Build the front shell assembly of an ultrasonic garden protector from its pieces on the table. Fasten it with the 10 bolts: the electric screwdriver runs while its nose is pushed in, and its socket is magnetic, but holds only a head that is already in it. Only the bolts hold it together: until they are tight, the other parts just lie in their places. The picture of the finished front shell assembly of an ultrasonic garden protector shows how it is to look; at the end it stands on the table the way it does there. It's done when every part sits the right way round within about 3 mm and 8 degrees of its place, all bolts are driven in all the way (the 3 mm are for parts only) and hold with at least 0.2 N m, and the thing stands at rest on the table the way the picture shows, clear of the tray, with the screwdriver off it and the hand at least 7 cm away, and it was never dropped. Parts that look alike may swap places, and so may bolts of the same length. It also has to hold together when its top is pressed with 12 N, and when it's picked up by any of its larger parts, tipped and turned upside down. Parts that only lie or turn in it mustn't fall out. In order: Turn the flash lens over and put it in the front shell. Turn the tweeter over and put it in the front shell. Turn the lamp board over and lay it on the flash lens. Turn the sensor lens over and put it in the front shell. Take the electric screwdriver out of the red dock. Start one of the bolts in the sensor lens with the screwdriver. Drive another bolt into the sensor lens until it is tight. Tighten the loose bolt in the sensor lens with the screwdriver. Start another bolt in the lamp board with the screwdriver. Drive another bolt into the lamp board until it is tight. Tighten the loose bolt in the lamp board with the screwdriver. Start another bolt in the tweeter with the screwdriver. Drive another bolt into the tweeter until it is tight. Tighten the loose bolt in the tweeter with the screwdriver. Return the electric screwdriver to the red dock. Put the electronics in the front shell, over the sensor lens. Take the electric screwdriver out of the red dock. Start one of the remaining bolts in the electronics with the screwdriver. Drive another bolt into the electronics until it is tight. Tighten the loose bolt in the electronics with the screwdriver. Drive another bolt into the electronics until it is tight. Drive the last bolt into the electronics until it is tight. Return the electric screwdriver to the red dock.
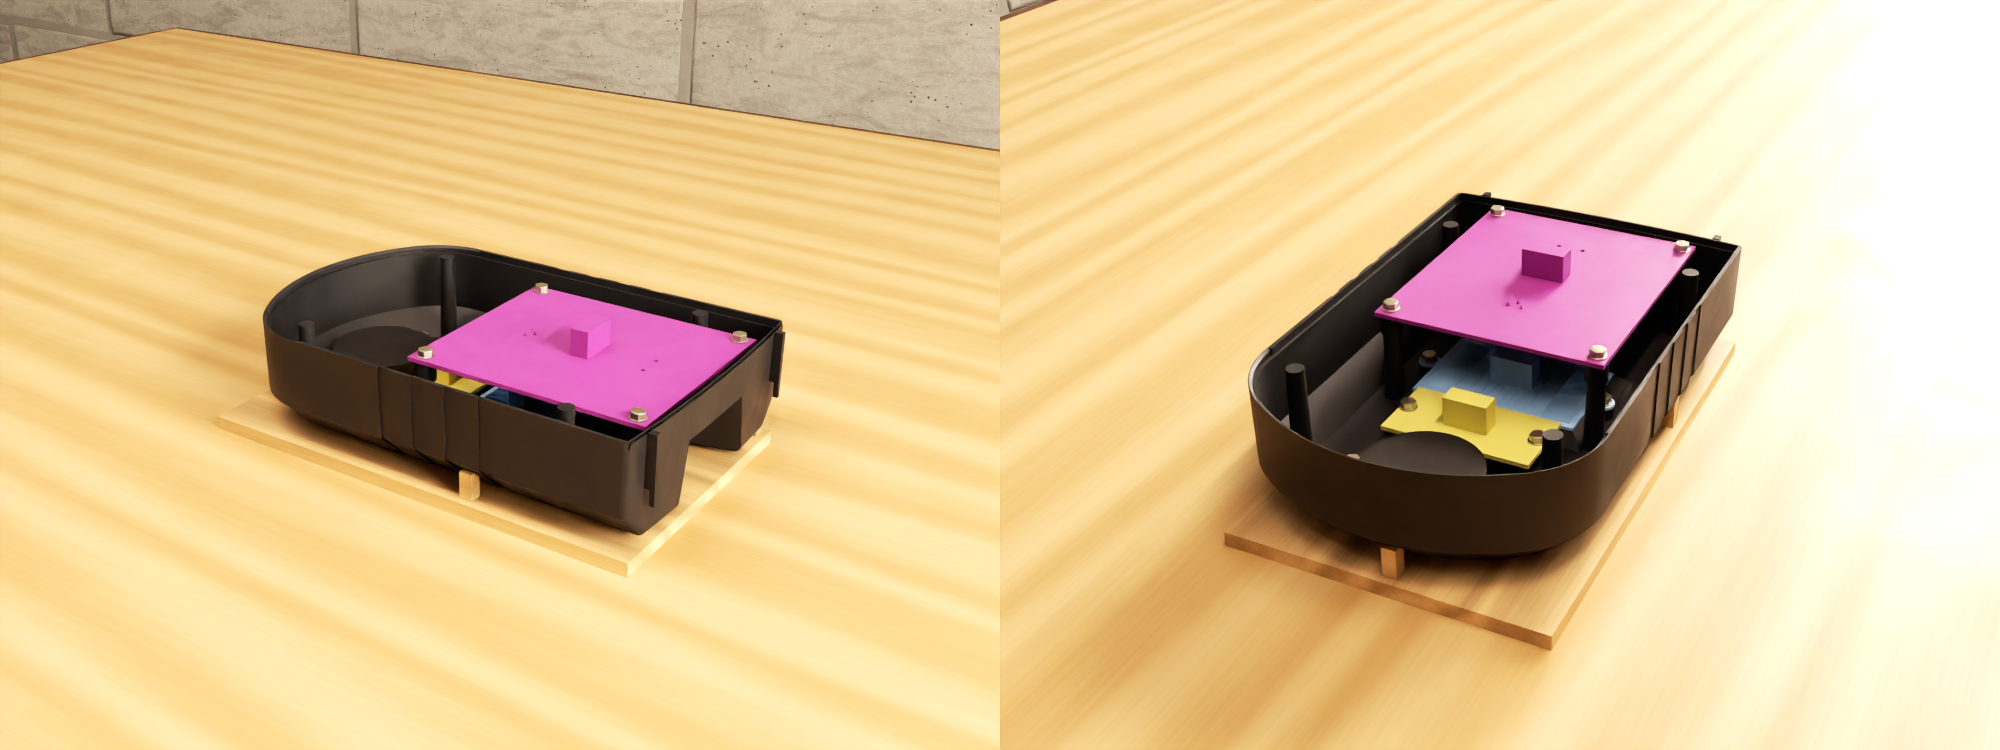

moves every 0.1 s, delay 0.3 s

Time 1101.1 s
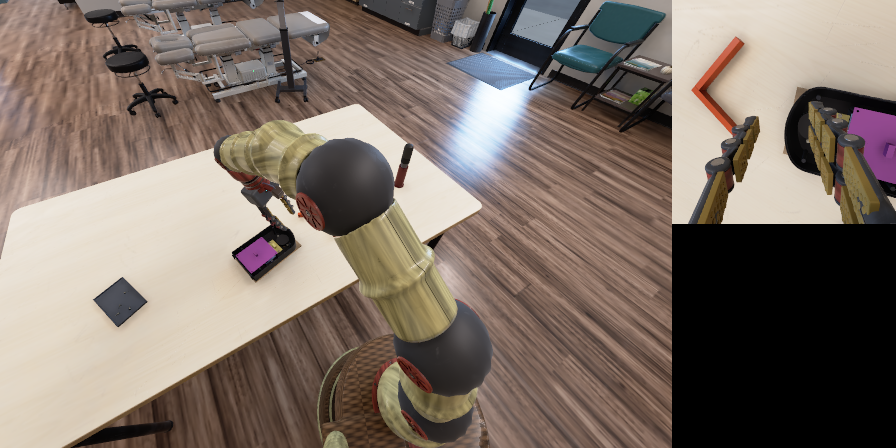C554 R457661371529596506451520415051e500551295

R545491533499491484500
R546491534499491484503
R547493534498491483500
R547494536497491483500
R547496536497491482503
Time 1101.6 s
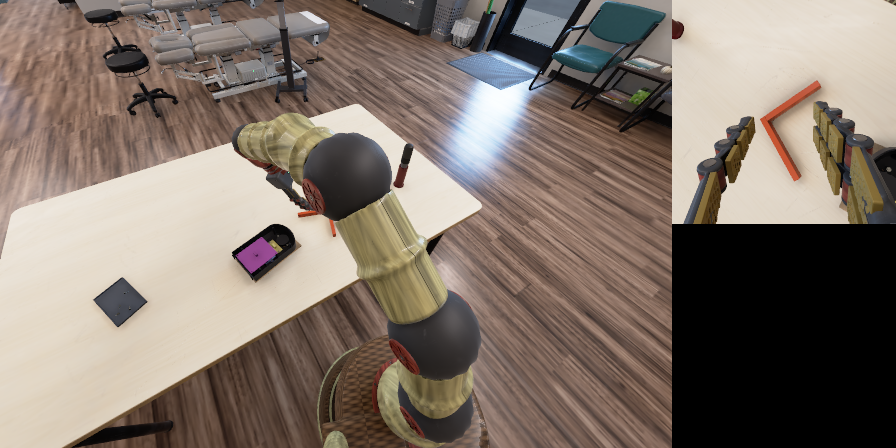C554 R479655388550586511472529408061e501554302

R548497536497491482506
R548498536496492482500
R548499536496493482500
R547501536495493482500
R547502536495493482500
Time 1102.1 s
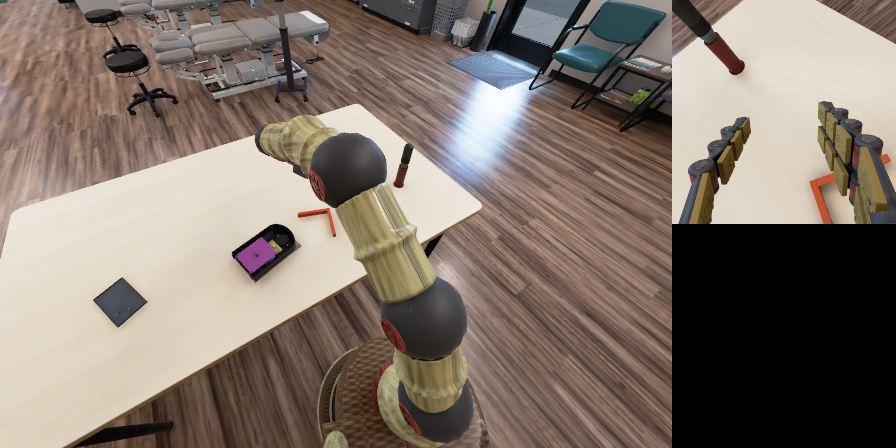C554 R502653406571569516495528404071e502561313

R547502535495494483500
R546504534495494483504
R544504533495495484500
R541505530495495484500
R535504526496496486500
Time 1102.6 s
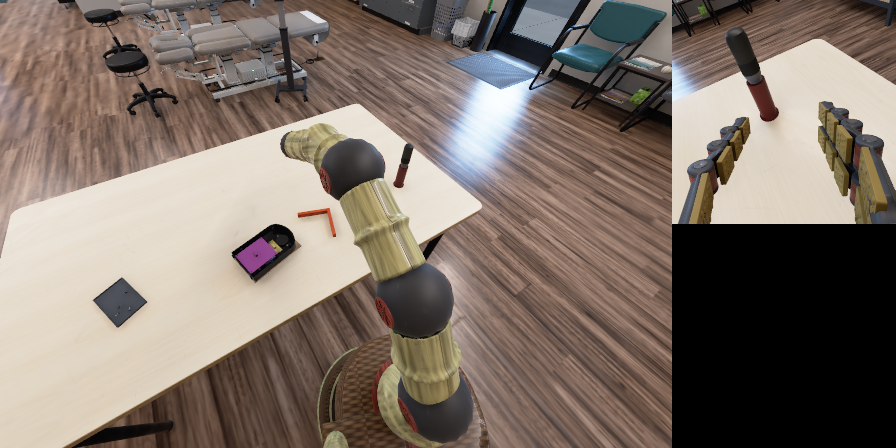C554 R526654424586547519512517402070e505573326

R530503522496497488504
R522501517497498492500
R515501510498498495500
R507499504500499497500
hold
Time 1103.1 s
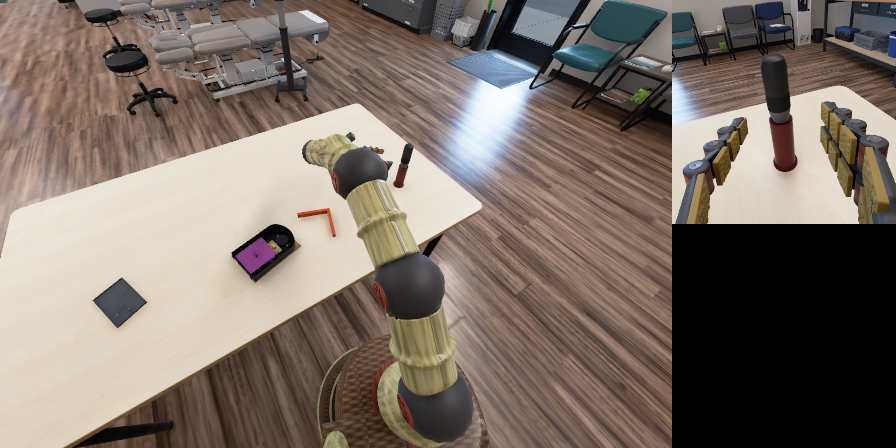C554 R545657438594527521520504402074e509587337

R501499500
R501498500500499500503
R502498499500499500503
R502498499500500500503
R501499499500500500496
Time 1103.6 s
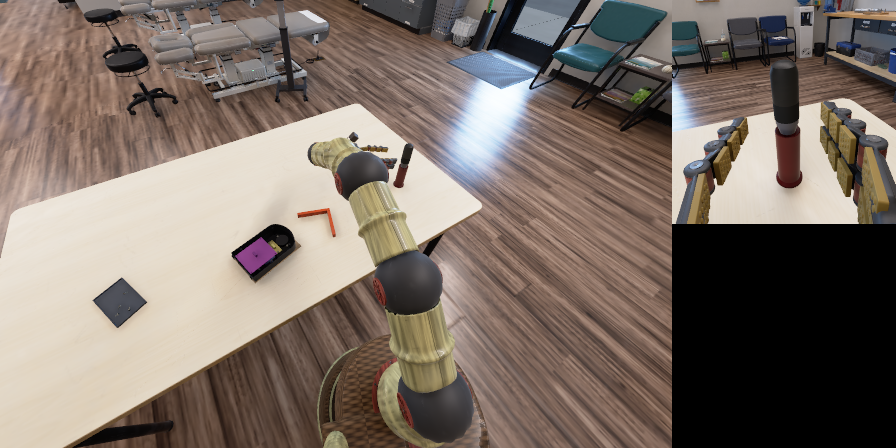C554 R548657441595522521522501402074e511590339

hold
hold
hold
hold
hold
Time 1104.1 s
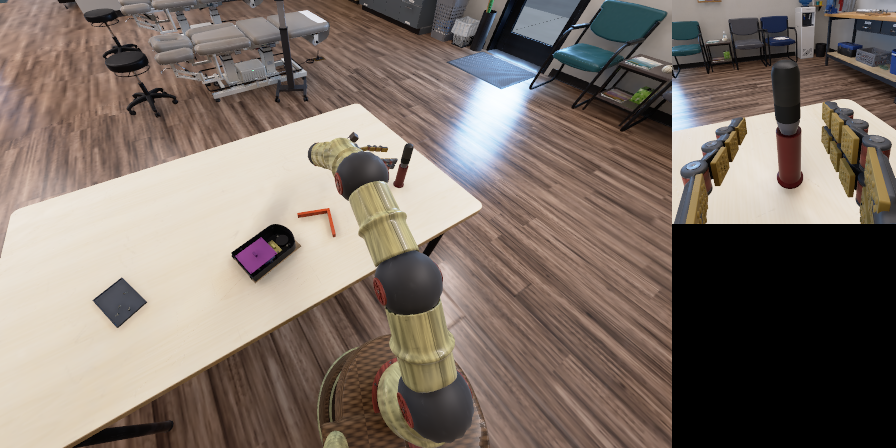C554 R549657442595522522522501403077e511590339

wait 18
R502498499500500500497
R504499499500500500507
R508500499500500500490
R514502500499500500500
R520503501499500500486
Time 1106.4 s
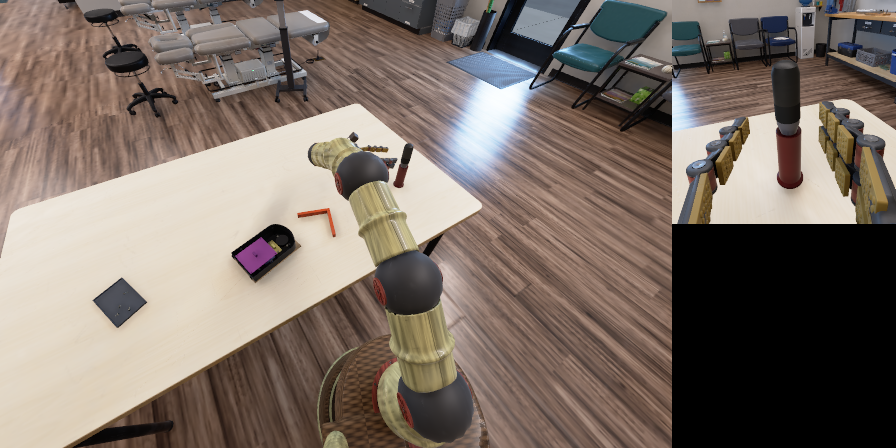C554 R549657442595522522522500403072e511590339

R523504502499500500500
R525504503499500500485
R524503503
R522503503
R519502503
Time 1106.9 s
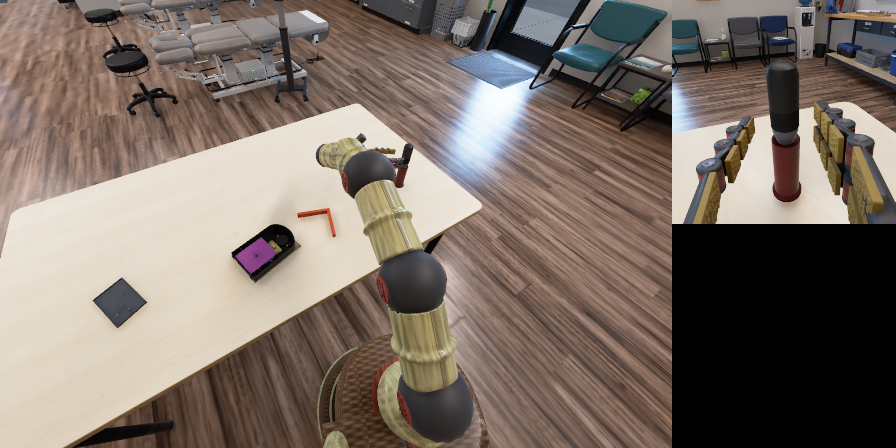C554 R557659442595522521522499402056e514590340

R516502503
R512501502
R509500501
hold
hold
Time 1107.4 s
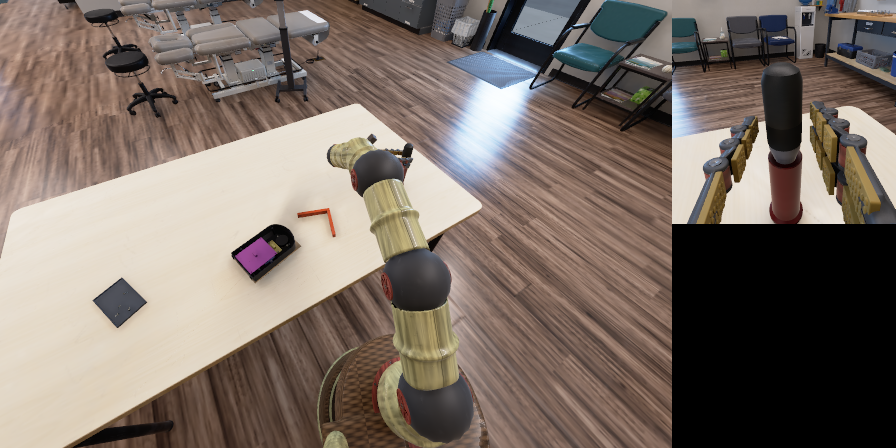C554 R566661445595522521522498402053e519591342

R501498498500500500460
R501499499500500500460
R501499499500500500460
hold
R501498499500500500460
R501498499500500500463
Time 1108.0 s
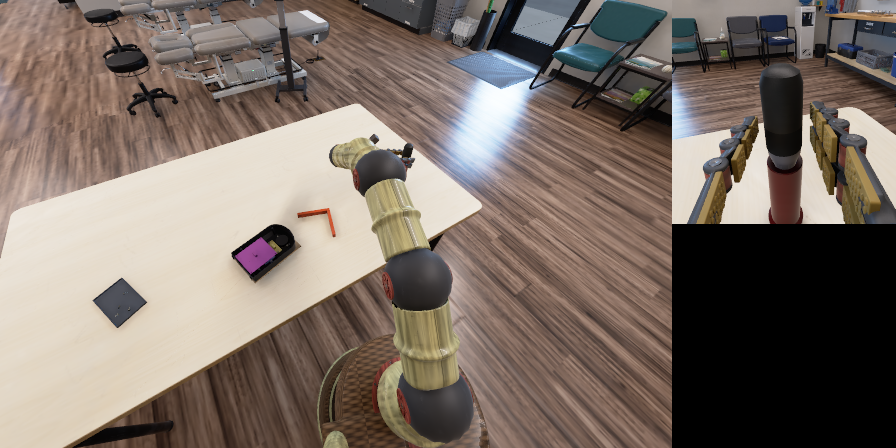C554 R568662445595522521522498402053e520591342

hold
hold
hold
hold
hold
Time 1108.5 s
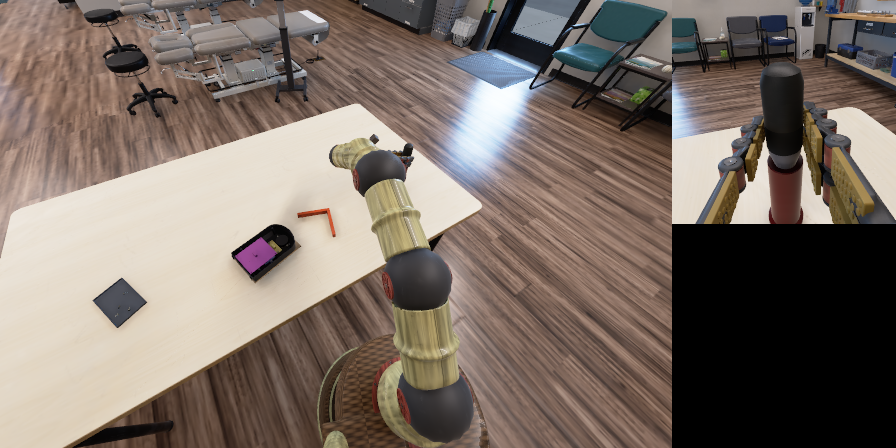C554 R568662445595522521522498402036e520591342

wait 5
R501497499
R501495499
R501490499
R501483499
R501478499
R501474499
R501470499
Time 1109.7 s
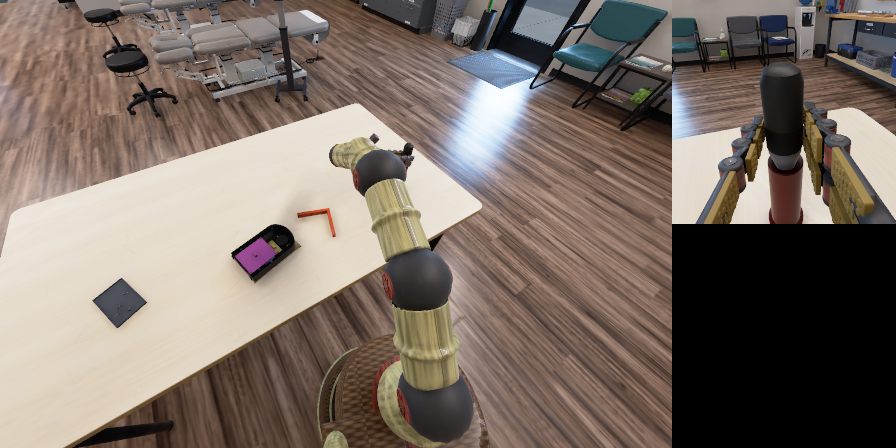C554 R568661445595522521522498403036e520590342

R501467499501500500500
R501466499
R501465498501500500500
R502465498501500500500
R503467498502500500500
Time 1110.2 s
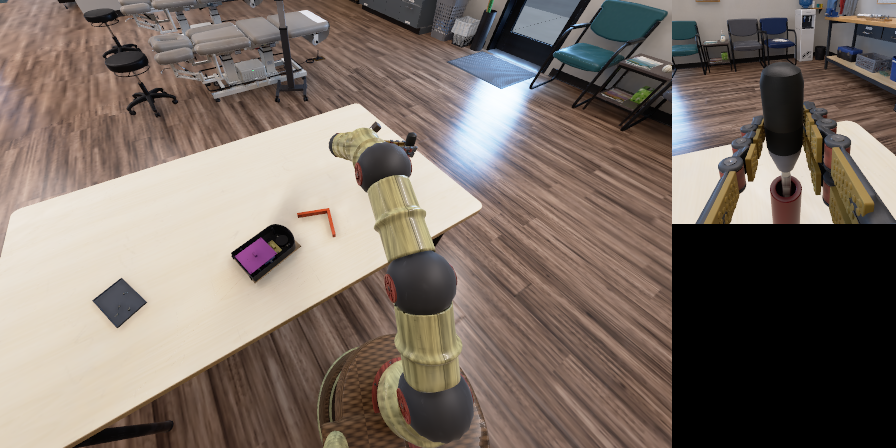C554 R568648445595522521522498403036e521584339

R503473498
R502481499
R501488499
R501493499
hold
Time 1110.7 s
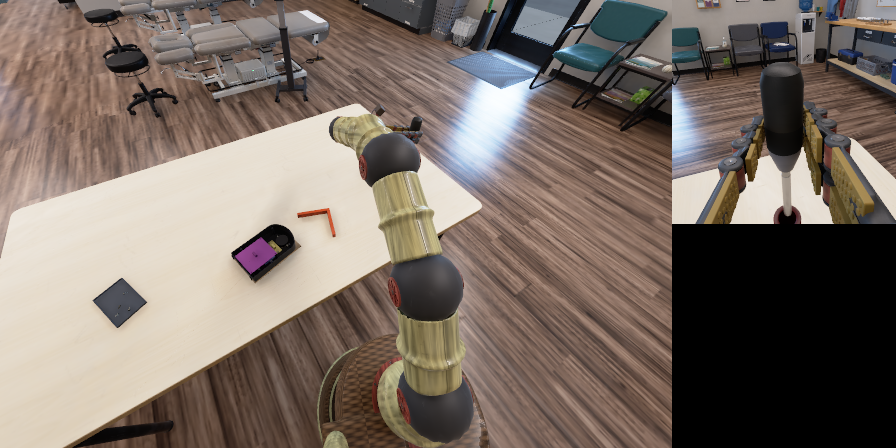C554 R568633445595522522522500403036e522576335

hold
hold
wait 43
B499503500
B496509500
B493516500
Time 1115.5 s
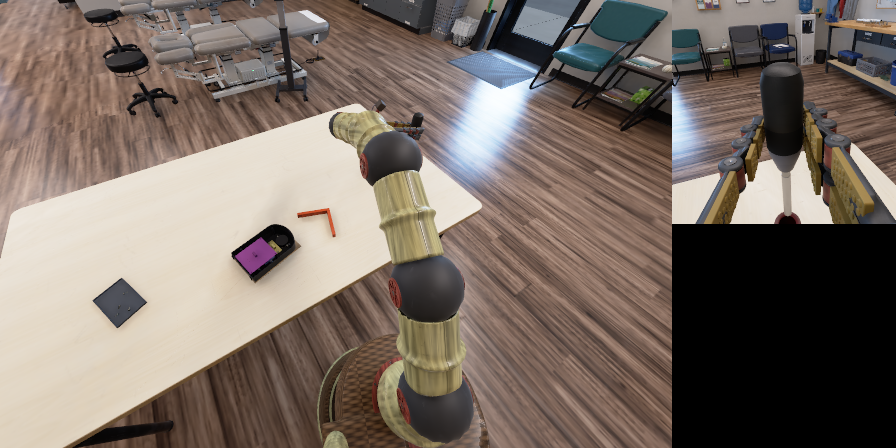C554 R568630444595522522522500403036e522575334

B491522500
B489527500
B486533500
B483539500
B481544500
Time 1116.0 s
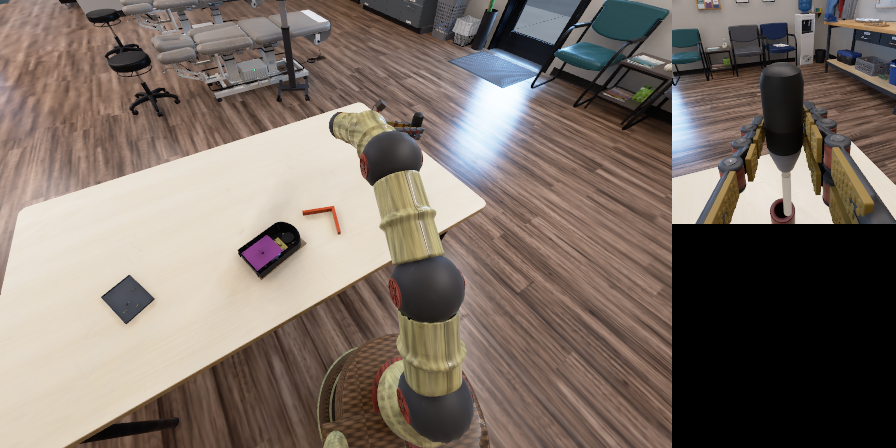C554 R568630444595522522522500403036e523575334

B479549500
B478553500
B476557500
R500498499 B474560501
B473562501
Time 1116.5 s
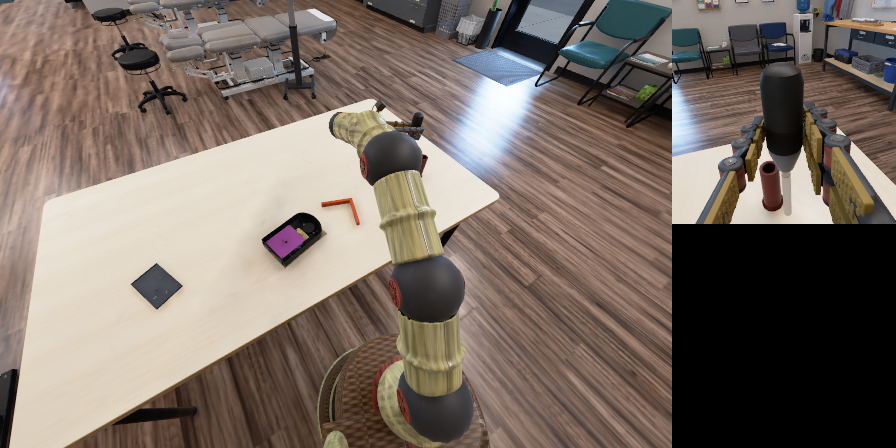C554 R568630444595522522522500403036e524575335

B473564500
B472566500
B472567500
B472567501
B472566500
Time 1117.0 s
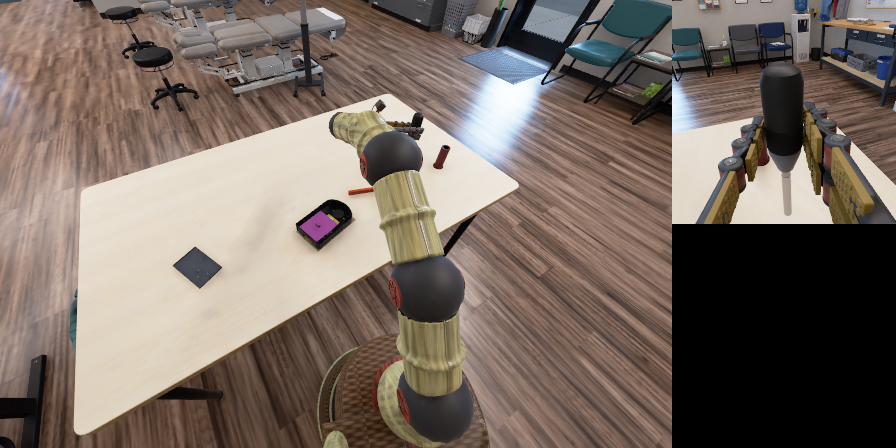C554 R568630444595522522522500403036e525575336

B472565500
B473564500
B474561501
B475558500
B477555500
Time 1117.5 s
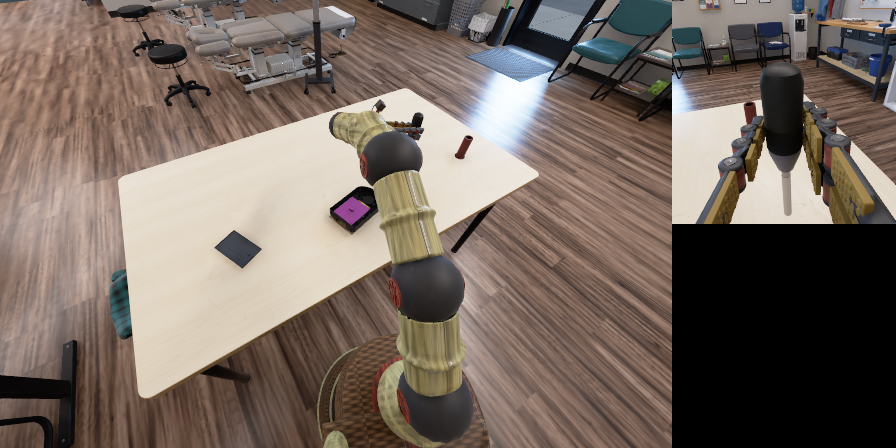C554 R568630445595522522522500403036e525575336

B478551500
B480547500
B482542500
B485536500
B487530500
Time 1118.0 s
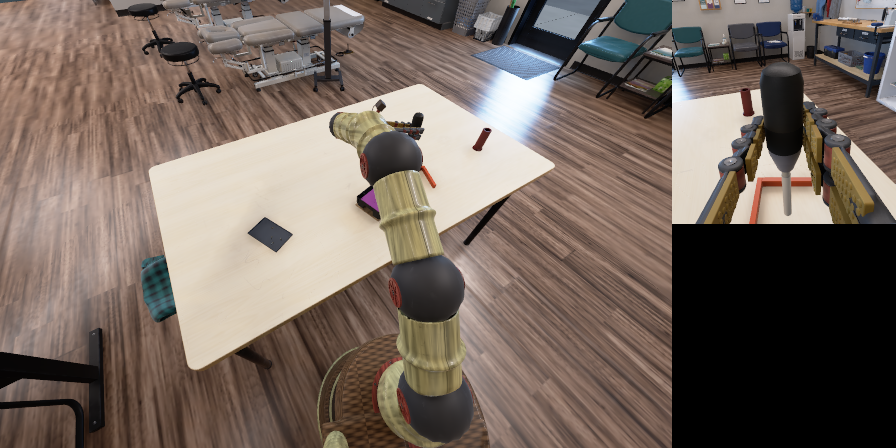C554 R569630445595522522522500403036e525575335

B490525500
B492519500
B495512500
B498506500
hold
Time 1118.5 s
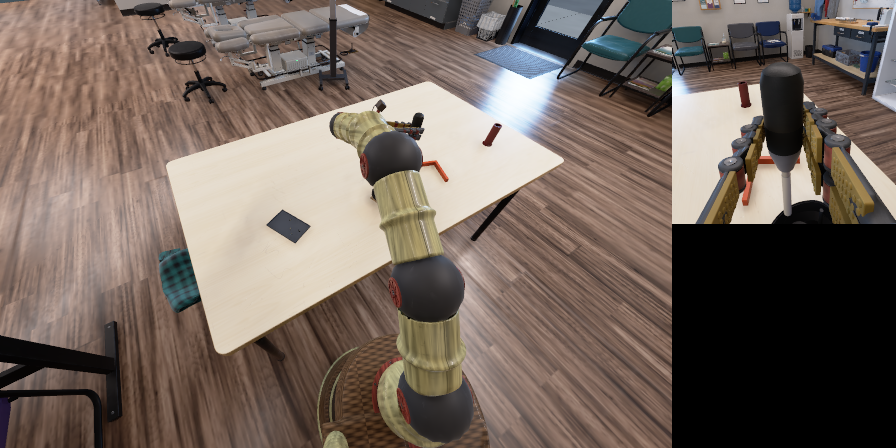C554 R569630445595522522522500403036e524575335

hold
hold
hold
hold
hold
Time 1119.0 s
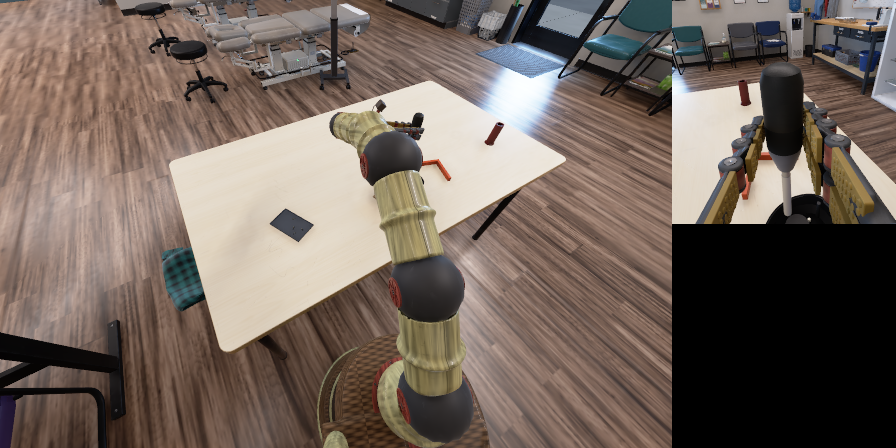C554 R568631445595522522522500402036e522575334

hold
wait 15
R499498497500500501500
R495498495499499502500
R487498490498499503500
R479499486497498505500
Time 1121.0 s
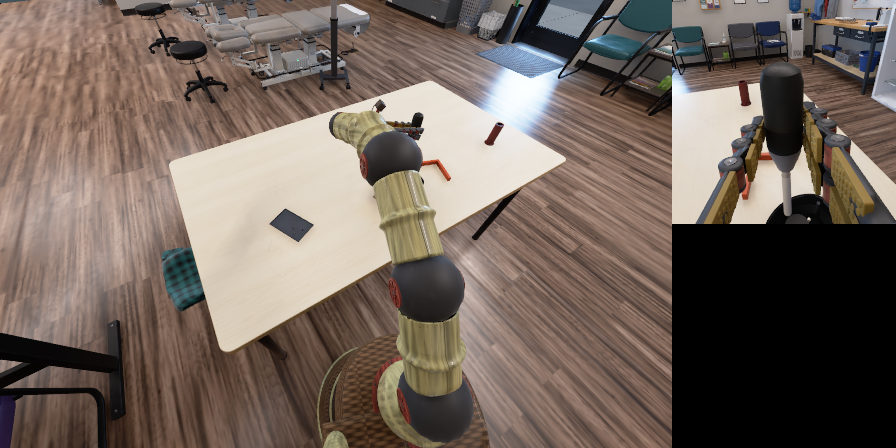C554 R568630444595522522522500402036e522575334

R471499481496498508500
R465499478495497510500
R460500475494497511500
R458503474494496511500
R457505474494496512500
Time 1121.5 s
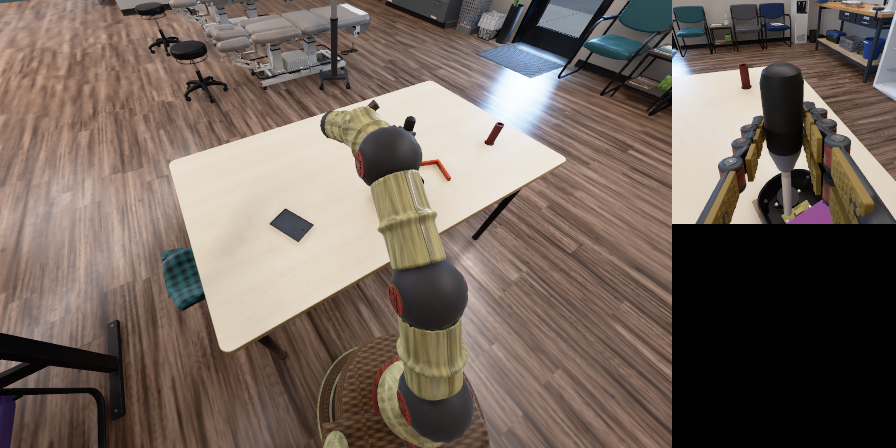C554 R560631439593529523525498403036e520570329

R456507474494496512500
R456509473494495512500
R456512473494495512500
R456514473494495512500
R456516474494494512500
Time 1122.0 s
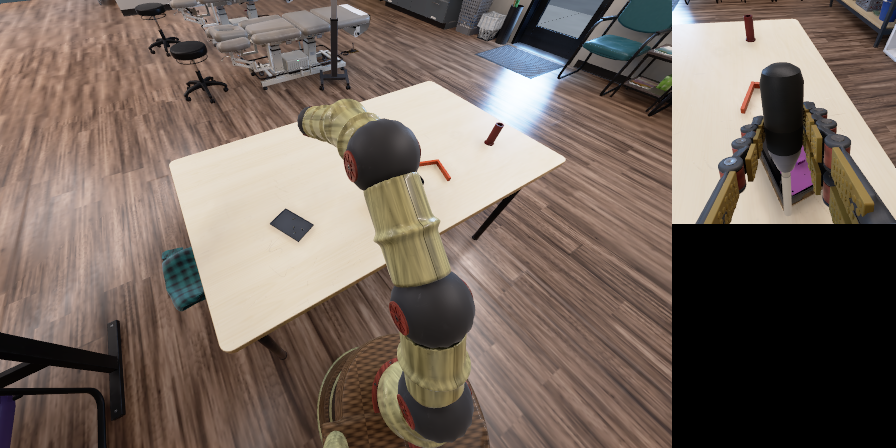C554 R536634426582550526533494406036e514560318

R457519475495494511500
R458519476496494511500
R460522476496494511500
R461522476496494511500
R461524476496494511500
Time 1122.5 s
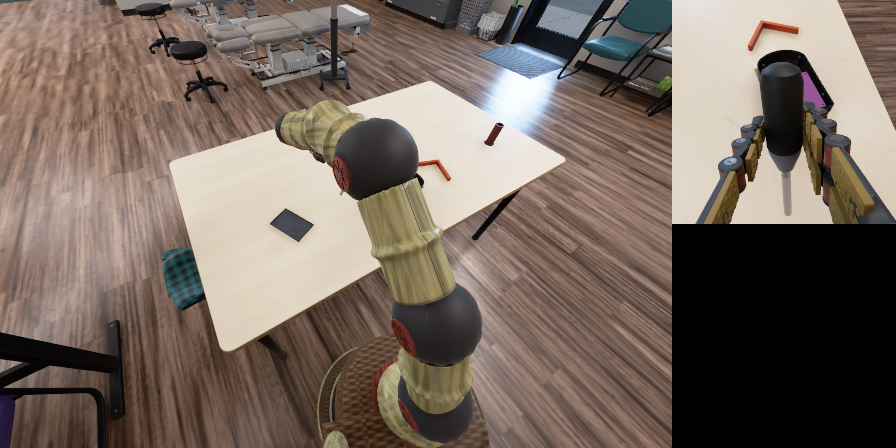C554 R513644414568567529544493411036e510554309

R461524476496494511500
R463525476496494510500
R466525478497494509500
R472522482498495508500
R479519487498497506500
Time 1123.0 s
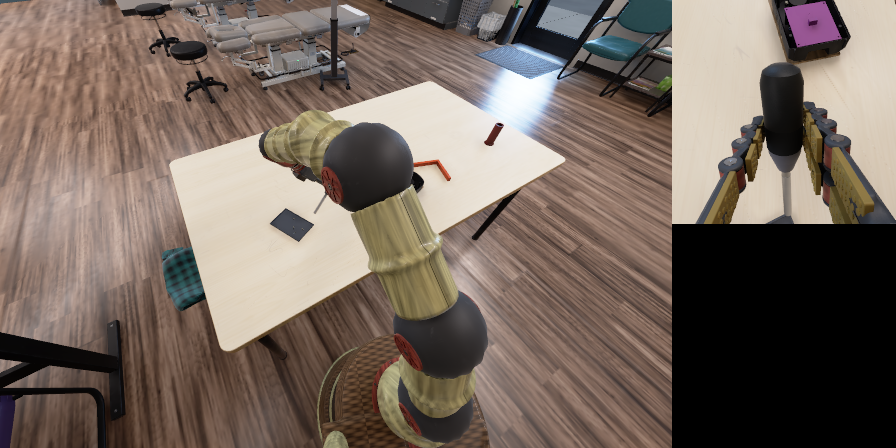C554 R493656402552580530555496416036e507551302

R488513492499498504500
R495508496
R499502498
hold
hold
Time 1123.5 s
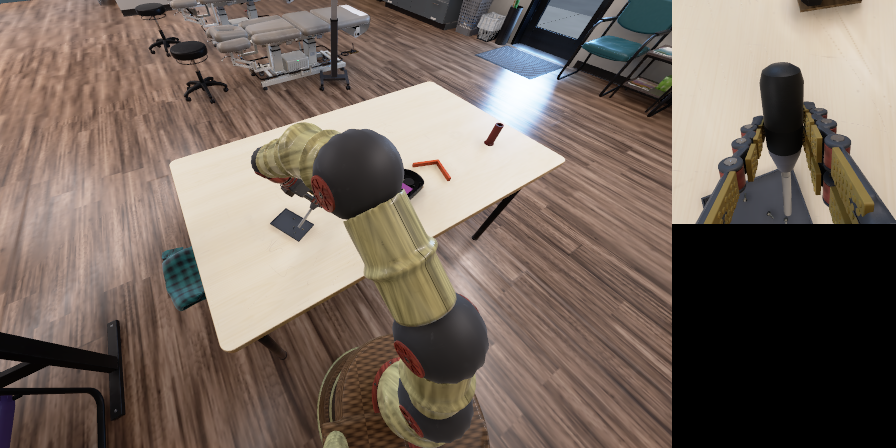C554 R482667396542585531560500420036e504552300

R501498499
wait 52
R501499499500501501500
R500500498
R500502498500501500500
R500502498500502500500
R500503498
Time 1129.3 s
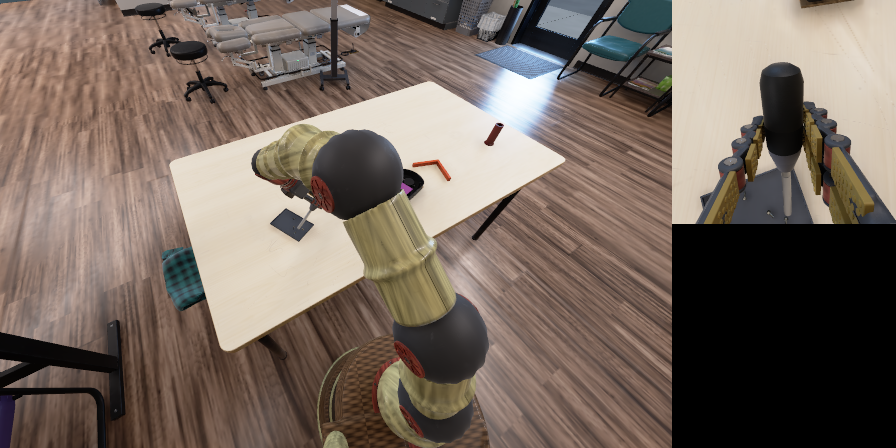C554 R481668396541586531560500420036e504552300

R500502498
R500503497
R500502498
R500502499
R500501499
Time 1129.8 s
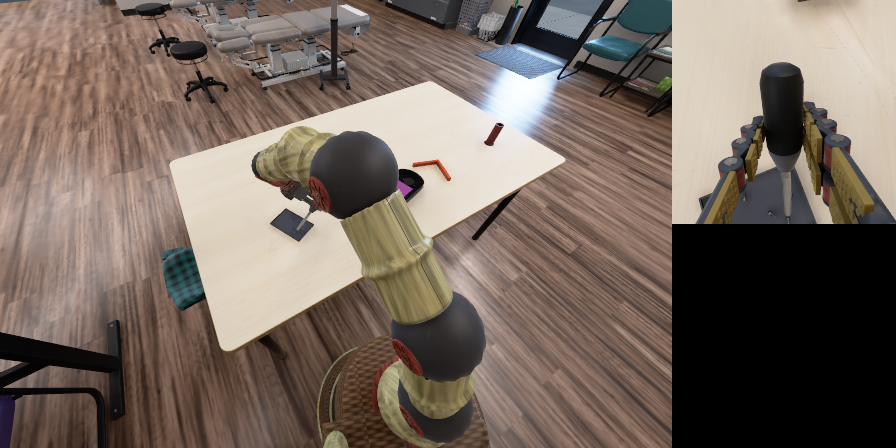C554 R481671395542586530558500419036e503553301

R501501499
R501500499
R501497499
hold
hold
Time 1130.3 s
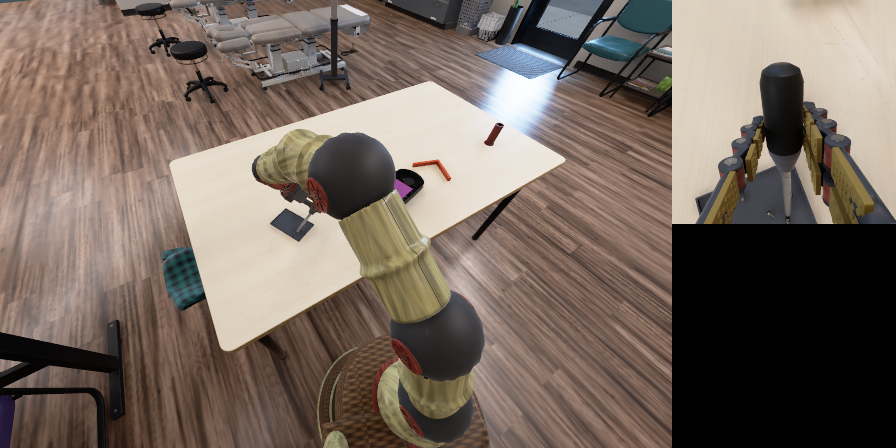C554 R481673395541586530558500419036e502554302

hold
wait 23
R501496499500501500500
R500495498
R498494497
R497495496
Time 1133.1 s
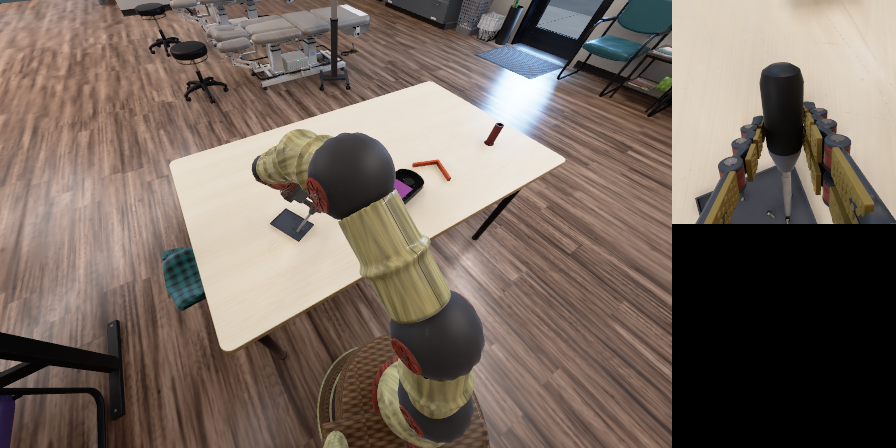C554 R481673395542586530558500419036e502554302

R497497496
R497499496
R498500497
R498500497
R499500496500502500500
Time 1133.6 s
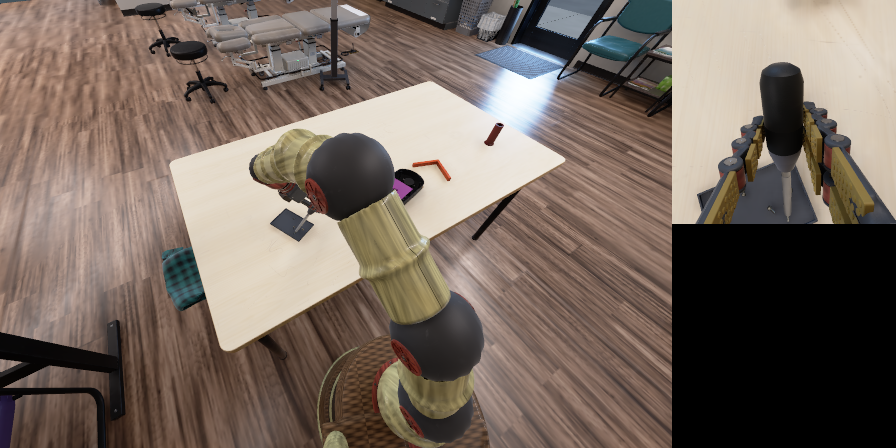C554 R479672394542586529557500418036e502554301

R499500495500505500500
R500500493500510500500
R501499491500515500500
R501499489501518499500
R501499488501519499500
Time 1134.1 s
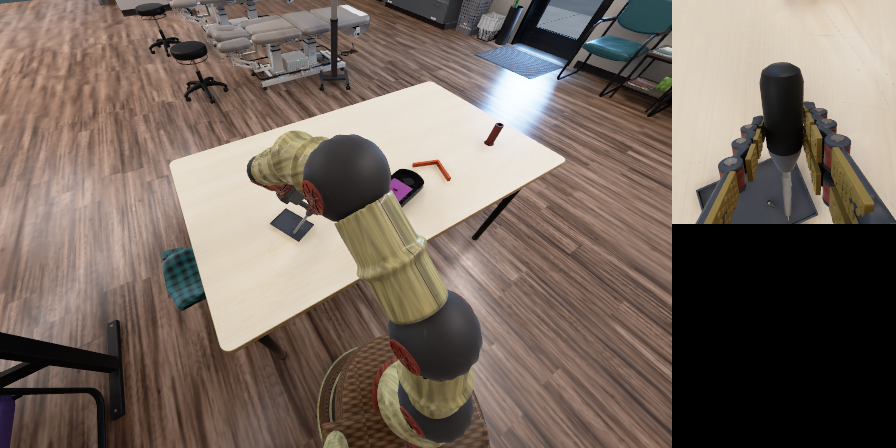C554 R478673392542586528555500416036e501555302

R500499487500519499500
R499499488500519499500
R497499488500519499500
R497498487500519498500
R495498486500519498500
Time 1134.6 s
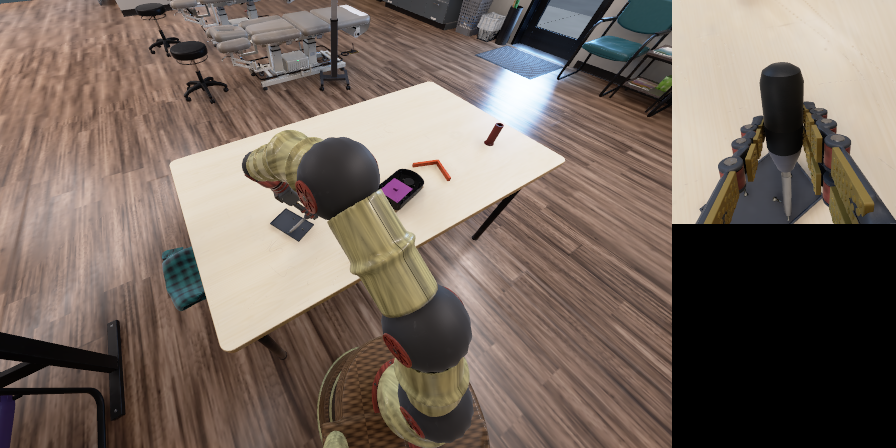C554 R478673387548586514528500404036e498558305

R494499486500519499500
R493499486500519499500
R493499487500518499500
R491498491500515499500
R490499495500511499500
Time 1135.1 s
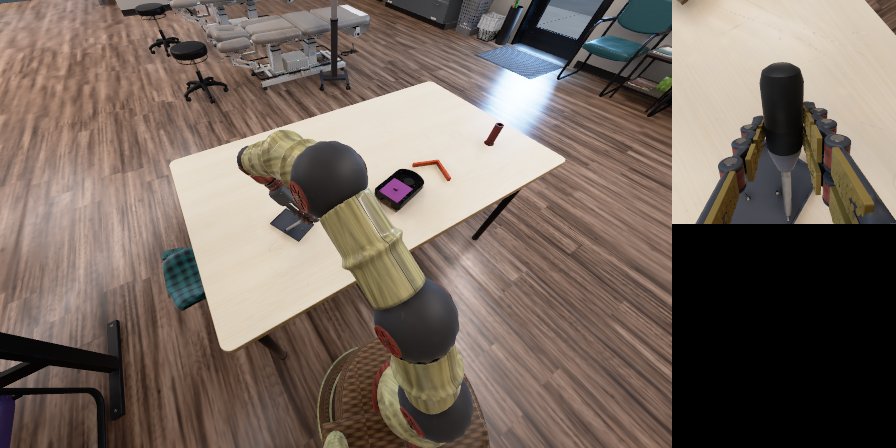C554 R475673381550586498495500400036e495562309

R489499500
R488499504500502499500
R488498506
R488499506
R490499505
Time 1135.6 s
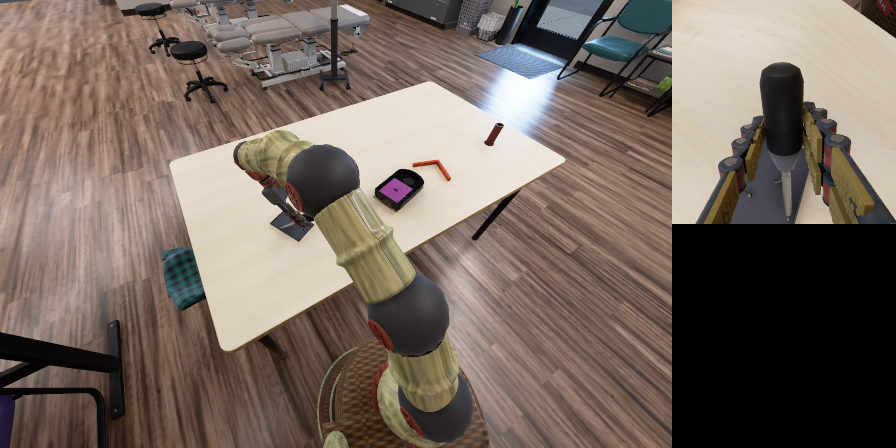C554 R469673377548587487473500404036e493566312

R493499503
hold
R500499500
hold
hold
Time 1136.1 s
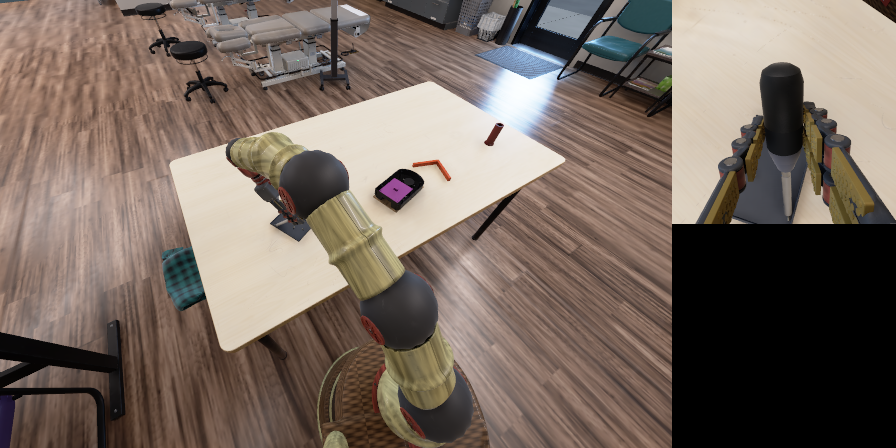C554 R463673380548586486472500404036e489570314

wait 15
R500498499
R498498500
R496498500
R496497500
R497497500
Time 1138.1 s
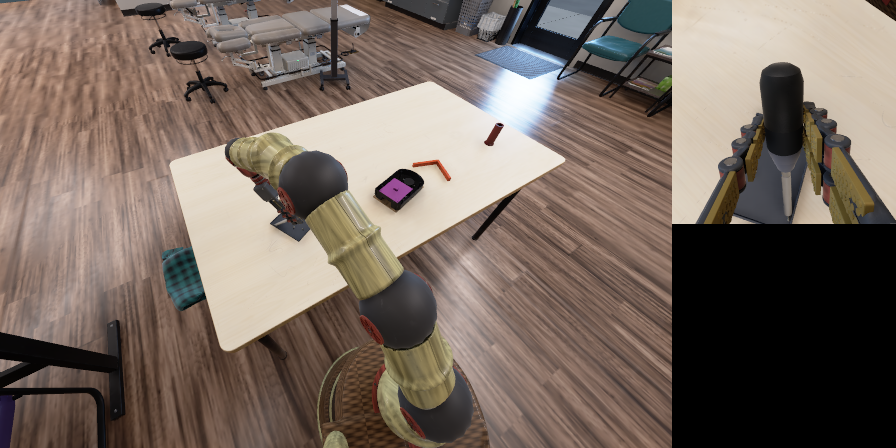C554 R463673380548586486472501404036e489570314

R497496501
R497496501
hold
R501497499500500502500
R505499498501500504500
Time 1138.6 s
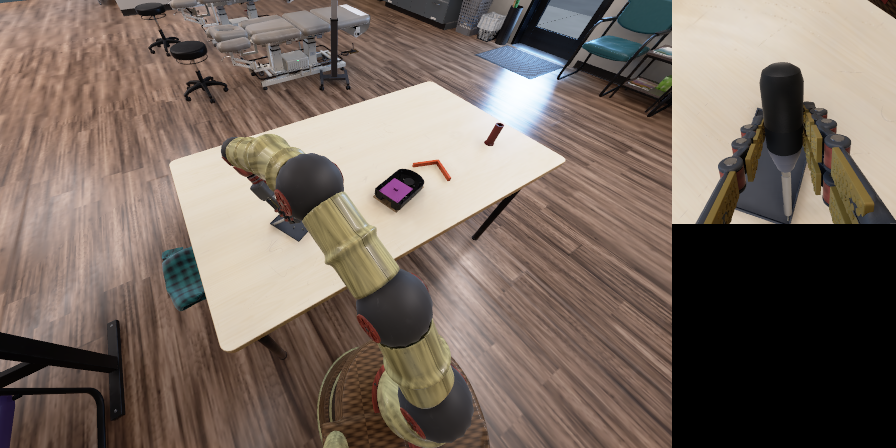C554 R461672381549586486472501404036e487572315

R507501498501499506500
R507503498502499507500
R506504498502500507500
R506504498502500507500
R507504498502500507500
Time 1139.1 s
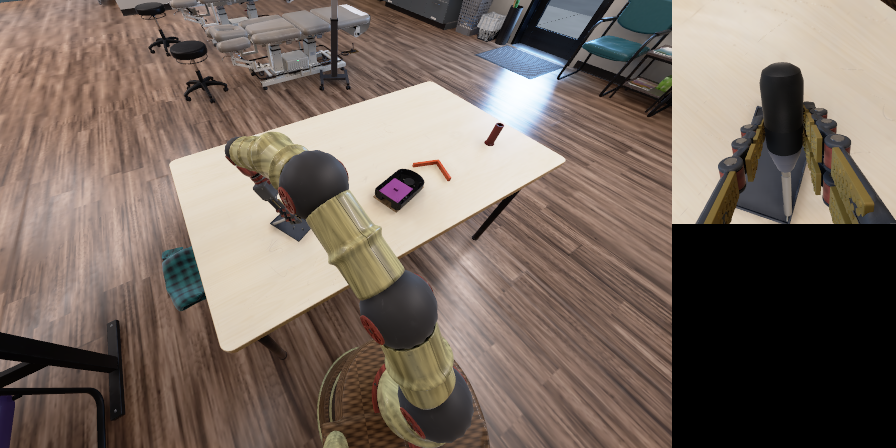C554 R462674381545589487473500404036e489570314

R507505498502500507500
R507505498502500507500
R507504498502500507500
R507504499502500507500
R507504498502500507500
